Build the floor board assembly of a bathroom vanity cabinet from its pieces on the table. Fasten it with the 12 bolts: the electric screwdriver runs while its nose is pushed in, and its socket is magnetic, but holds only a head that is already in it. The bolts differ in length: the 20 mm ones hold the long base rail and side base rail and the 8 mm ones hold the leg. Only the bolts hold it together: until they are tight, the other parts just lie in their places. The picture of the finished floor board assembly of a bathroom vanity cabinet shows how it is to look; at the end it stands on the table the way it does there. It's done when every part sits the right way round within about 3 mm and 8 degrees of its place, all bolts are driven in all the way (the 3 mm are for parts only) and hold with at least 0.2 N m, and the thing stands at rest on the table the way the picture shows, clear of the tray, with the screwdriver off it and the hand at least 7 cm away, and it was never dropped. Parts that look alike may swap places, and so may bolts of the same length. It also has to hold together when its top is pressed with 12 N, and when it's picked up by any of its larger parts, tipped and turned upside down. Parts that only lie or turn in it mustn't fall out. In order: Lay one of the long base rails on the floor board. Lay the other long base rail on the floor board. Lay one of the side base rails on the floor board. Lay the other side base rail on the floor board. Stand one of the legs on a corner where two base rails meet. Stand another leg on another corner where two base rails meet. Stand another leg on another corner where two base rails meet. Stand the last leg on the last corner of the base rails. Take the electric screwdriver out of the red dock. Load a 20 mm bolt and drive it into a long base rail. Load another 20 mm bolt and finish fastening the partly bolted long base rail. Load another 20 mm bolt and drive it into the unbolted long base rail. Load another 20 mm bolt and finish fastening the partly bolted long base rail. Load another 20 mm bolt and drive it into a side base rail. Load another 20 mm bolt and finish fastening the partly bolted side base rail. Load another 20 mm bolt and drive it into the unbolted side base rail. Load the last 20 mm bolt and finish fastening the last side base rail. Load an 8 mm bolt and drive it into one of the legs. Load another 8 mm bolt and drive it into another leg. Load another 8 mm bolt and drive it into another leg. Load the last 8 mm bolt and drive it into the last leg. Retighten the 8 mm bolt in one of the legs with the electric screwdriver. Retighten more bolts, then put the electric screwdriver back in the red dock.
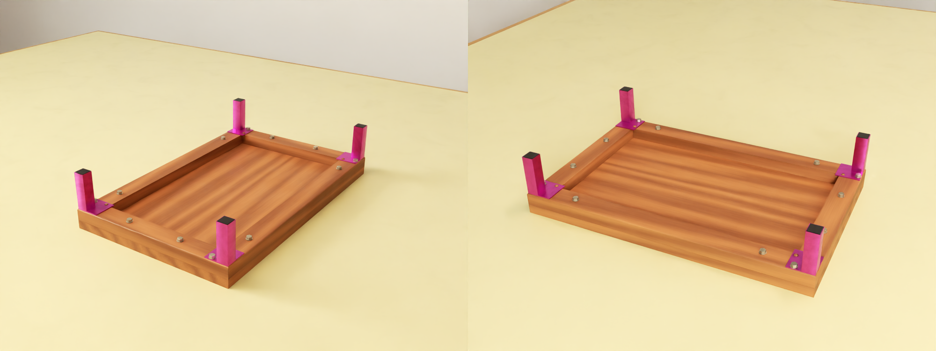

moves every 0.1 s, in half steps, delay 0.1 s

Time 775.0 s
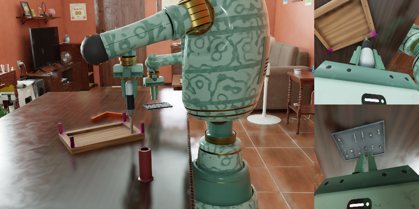C514 R491612704499600500405499469010e560543689 L468573567501600503600499492032e451520496

hold
hold
hold
hold
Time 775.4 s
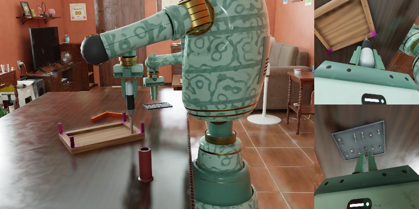C514 R491612704499600500405499469010e560543689 L468573567501600503600499492032e451520496

hold
L500508497
hold
hold
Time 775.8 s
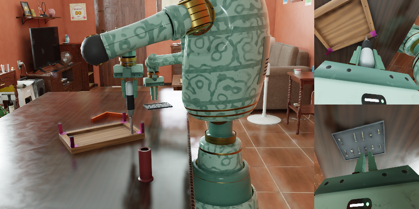C514 R491612704499600500405499469010e560543689 L468573566501600503600499492032e452520496

hold
hold
L501508499
hold
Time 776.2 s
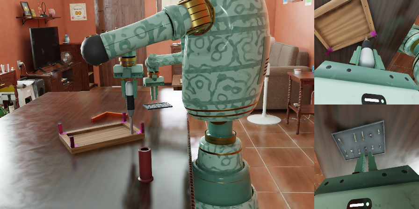C514 R491612704499600500405499469010e560543689 L468574566501600503600499492032e452520496

hold
hold
hold
hold
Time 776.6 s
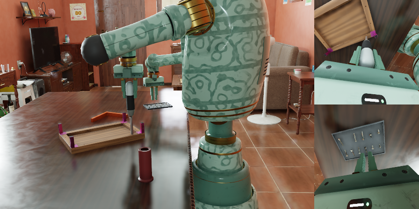C514 R491612704499600500405499469010e560543689 L468574566501600503600499492032e452520496

L501508499
hold
hold
hold
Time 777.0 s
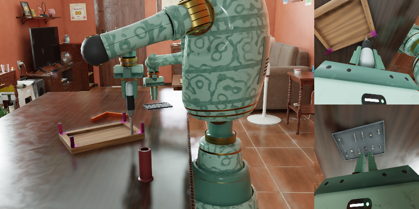C514 R491612704499600500405499469010e560543689 L468574566501600503600499492032e452520496

hold
L500508500
hold
hold
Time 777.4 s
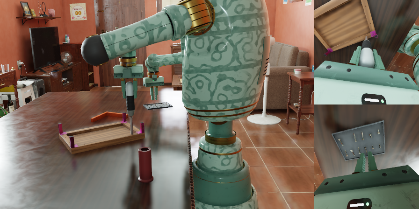C514 R491611704499600500405499469010e560543689 L468574567501600503600499492032e452520496

L500508497
hold
hold
hold
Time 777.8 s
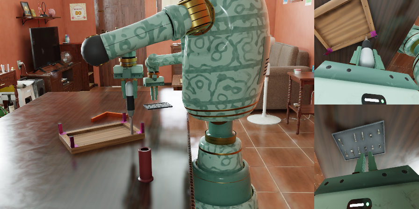C514 R491612704499600500405499469010e560543689 L468574566502600503600499493032e452520496

hold
hold
hold
L501508499
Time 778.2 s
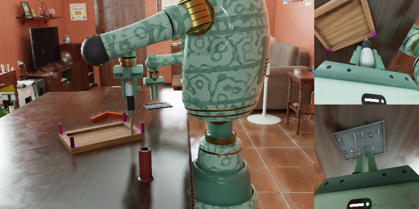C514 R491612704499600500405499469010e560543689 L468574567502600503600499492032e452520496

hold
hold
hold
hold
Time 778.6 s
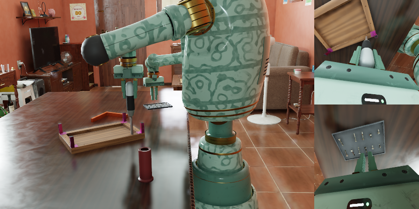C514 R491612704499600500405499469010e560543689 L468574567501600503600499492032e452520496

hold
hold
hold
hold
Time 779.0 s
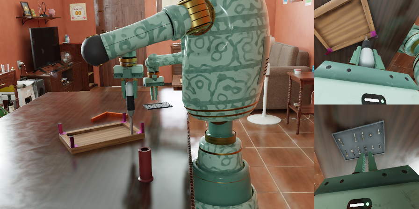C514 R491612704499600500405499469010e560543689 L468574567501600503600499492032e452520496

hold
hold
hold
hold
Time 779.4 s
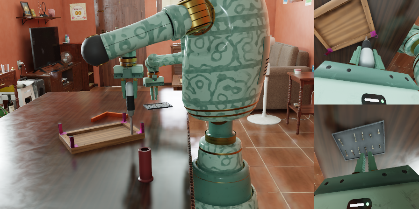C514 R491612704499600500405499469010e560543689 L468574567501600503600499492032e452520496

hold
hold
hold
hold
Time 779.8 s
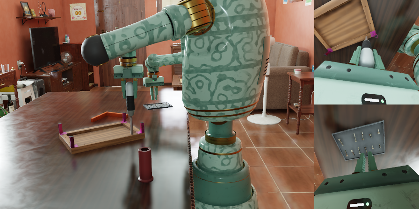C514 R491612704499600500405499469010e560543689 L468574567501600503600499492032e452520496

hold
hold
hold
hold
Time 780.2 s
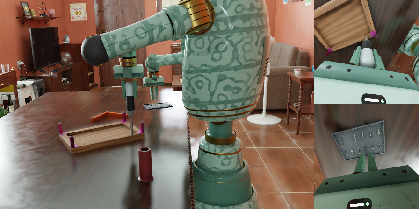C514 R491612704499600500405499469010e560543689 L468574567501600503600499492032e452520496

hold
hold
hold
hold
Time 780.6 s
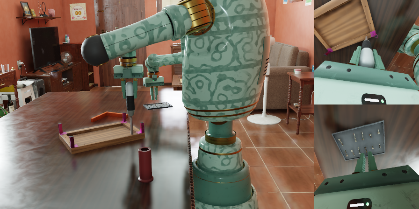C514 R491612704499600500405499469010e560543689 L468574567501600503600499492032e452520496

hold
hold
hold
hold
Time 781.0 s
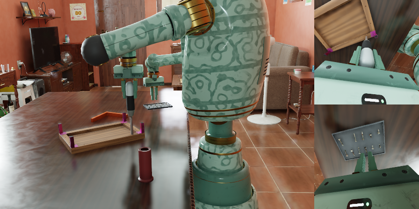C514 R491612704499600500405499469010e560543689 L468574567501600503600499492032e452520496

hold
hold
hold
hold
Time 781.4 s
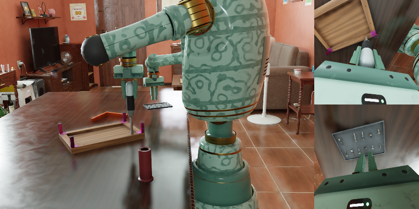C514 R491612704499600500405499469010e560543689 L468574567501600503600499492032e452520496

hold
hold
hold
hold
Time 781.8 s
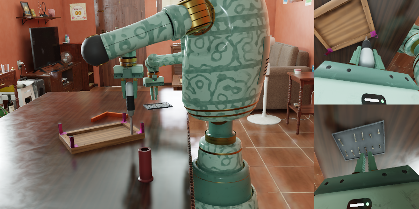C514 R491612704499600500405499469010e560543689 L468574567501600503600499492032e452520496

hold
hold
hold
hold
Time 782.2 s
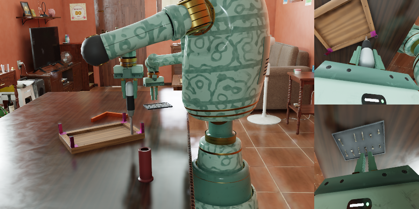C514 R491612704499600500405499469010e560543689 L468574567501600503600499492032e452520496

hold
hold
hold
hold
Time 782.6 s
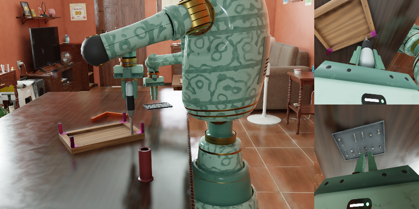C514 R491612704499600500405499469010e560543689 L468574567501600503600499492032e452520496

hold
hold
hold
hold
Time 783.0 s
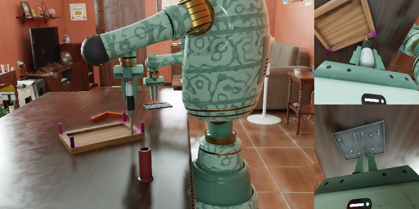C514 R491612704499600500405499469010e560543689 L468574567501600503600499492032e452520496

hold
hold
hold
hold
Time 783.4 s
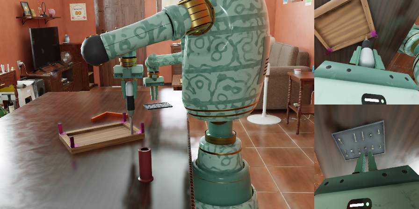C514 R491612704499600500405499469010e560543689 L468574567501600503600499492032e452520496

hold
hold
hold
R500508500
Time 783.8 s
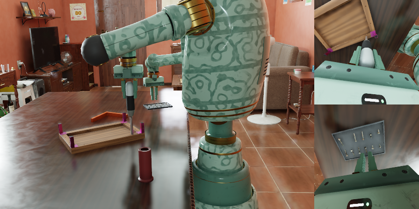C514 R491612704499600500405499469010e560543689 L468574567501600503600499492032e452520496

R503516500
R503526500
R501530501499500501500
R500526503
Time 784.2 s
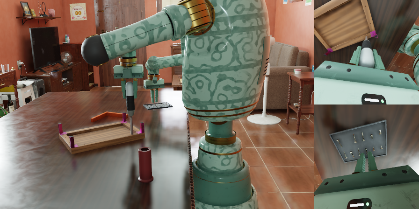C514 R492616704499600500405499469010e560544688 L468574567501600503600499492032e452520496

R500518500
R500510500
R500504500
R500502500
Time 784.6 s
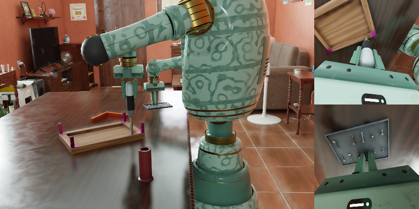C514 R492619704498600499405498469010e559546686 L468574566501600503600499492032e452520496

hold
R500502500500500500490
hold
hold
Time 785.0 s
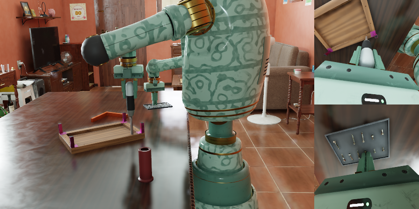C514 R492619704498600500405498469002e559546686 L468574566501600503600499492032e452520496

hold
hold
hold
hold
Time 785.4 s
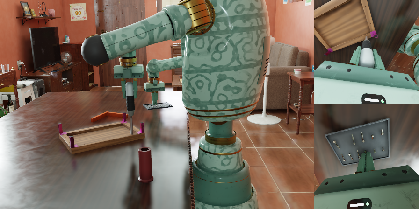C514 R492619704498600500405498469002e559546686 L468574566501600503600499492032e452520496

hold
hold
hold
hold
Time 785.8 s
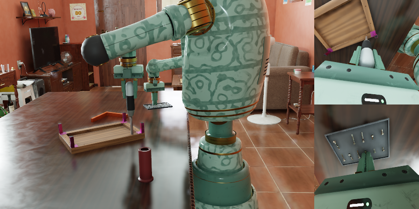C514 R492619704498600500405498469002e559546686 L468574567501600503600499492032e452520496

hold
hold
hold
hold
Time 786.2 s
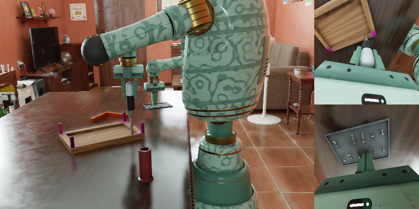C514 R492619704498600500405498469002e559546686 L468574566501600503600499492032e452520496

hold
hold
hold
hold
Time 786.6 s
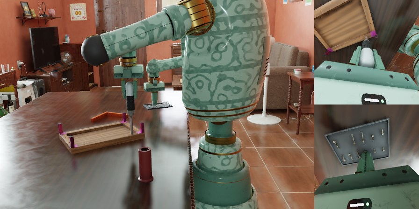C514 R492619704498600500405498469002e559546686 L468574566501600503600499492032e452520496

hold
hold
hold
hold
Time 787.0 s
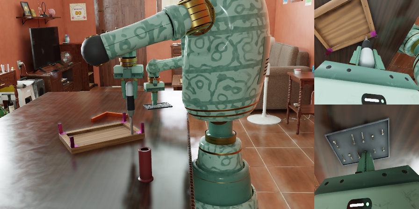C514 R492619704498600500405498469002e559546686 L468574566501600503600499492032e452520496

hold
hold
hold
hold
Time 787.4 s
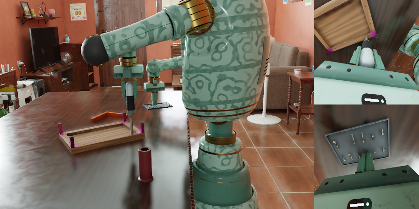C514 R492619704498600500405498469002e559546686 L468574566501600503600499492032e452520496

hold
hold
hold
hold
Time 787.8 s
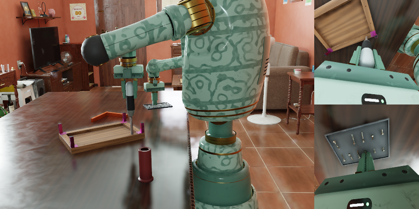C514 R492619704498600500405498469002e559546686 L468574566501600503600499492032e452520496

hold
hold
hold
hold
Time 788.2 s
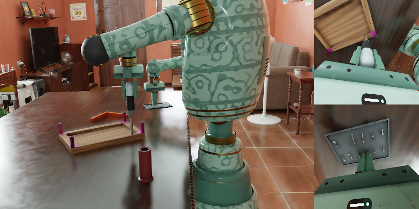C514 R492619704498600500405498469002e559546686 L468574566501600503600499492032e452520496

hold
hold
hold
hold
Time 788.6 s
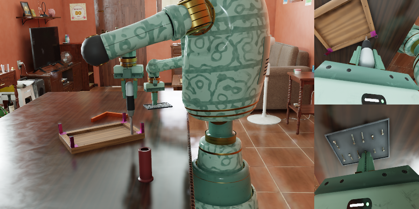C514 R492619704498600500405498469002e559546686 L468574567501600503600499492032e452520496

hold
hold
hold
hold
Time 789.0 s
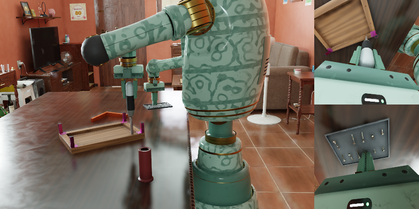C514 R492619704498600500405498469002e559546686 L468574567501600503600499492032e452520496

hold
hold
hold
hold
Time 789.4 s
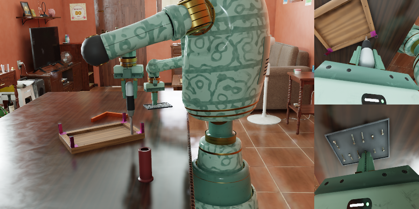C514 R492619704498600500405498469002e559546686 L468574566501600503600499492032e452520496

hold
hold
hold
hold
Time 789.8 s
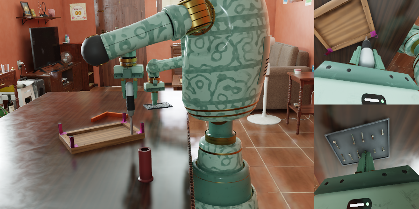C514 R492619704498600500405498469002e559546686 L468574566501600504600499492032e452520496

hold
hold
hold
hold
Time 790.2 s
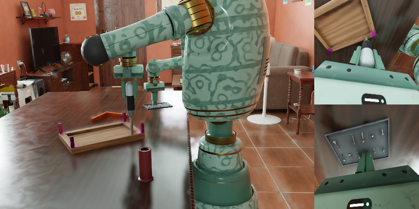C514 R492619704498600500405498469002e559546686 L468574567501600503600499492032e452520496

hold
hold
hold
hold
